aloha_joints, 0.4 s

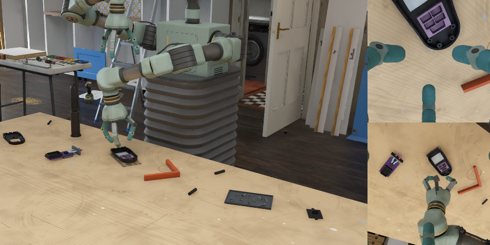R joints 111 31 -73 116 -110 134 132, 365 -119 398, 0 0 -100, 0 100 0, 142, tips 0 -81 147, 70 40 147, -70 40 147. L joints 92 6 -111 78 -109 94 -163, 500 19 93, -11 13 -99, -90 40 15, 60, tips 0 38 140, 33 -19 139, -33 -19 140. Torso joints 355. Base. Camera 1743 1206 689, -78 -56 -29, -59 81 3
[1.603, 0.106, -1.939, 1.367, -1.896, 1.648, -2.844, 0.42, 0.000, 0.038, 0.140, 0.033, -0.019, 0.139, -0.033, -0.019, 0.140, 1.940, 0.545, -1.266, 2.026, -1.924, 2.346, 2.306, 1.00, 0.000, -0.081, 0.147, 0.070, 0.040, 0.147, -0.070, 0.040, 0.147, 0.355, 0.000, 0.000, 0.000]

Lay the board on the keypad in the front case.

[1.603, 0.106, -1.939, 1.367, -1.896, 1.648, -2.844, 0.42, 0.000, 0.038, 0.140, 0.033, -0.019, 0.139, -0.033, -0.019, 0.139, 1.932, 0.553, -1.278, 2.025, -1.930, 2.335, 2.277, 0.98, 0.000, -0.077, 0.148, 0.065, 0.037, 0.149, -0.065, 0.037, 0.149, 0.355, 0.000, 0.000, 0.000]
